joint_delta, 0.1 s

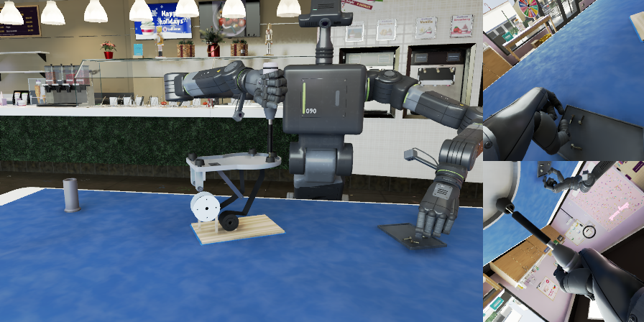R joints 95 54 -85 109 40 -22 -41, 623 -140 355, 100 1 -8, -2 99 -13, 0, tips 36 65 102, 20 36 71, 6 34 71, -9 29 66, -21 28 66. L joints 63 49 -71 83 76 -45 9, 571 222 21, -8 -17 -98, -91 41 0, 3, tips 17 -34 106, 18 -60 108, 7 -43 74, -10 -41 66, -21 -39 60. Torso joints 253. Base. Camera 1491 -43 381, -97 -17 -20, -18 98 -1

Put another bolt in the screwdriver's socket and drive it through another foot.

R499499499499502499500500t497505497i501509482m500509486r498514488l499513481 L500500500500500500500501t500500500i500500500m500500500r500500500l500500500 B500500500
